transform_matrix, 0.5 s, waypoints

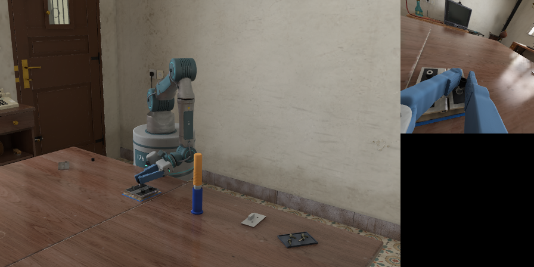R 466 250 813, 86 -40 -32, -42 -91 1, 13. Base. Camera 1737 1486 1505, -78 -56 -27, -59 81 1
matrix: 0.300 -0.421 0.856 0.466 -0.126 -0.907 -0.402 0.250 0.946 0.013 -0.325 0.813; gripper: 0.013
base: 0.000 0.000 0.000

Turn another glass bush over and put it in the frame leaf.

matrix: 0.301 -0.420 0.856 0.465 -0.125 -0.908 -0.401 0.250 0.946 0.013 -0.325 0.809; gripper: 0.006
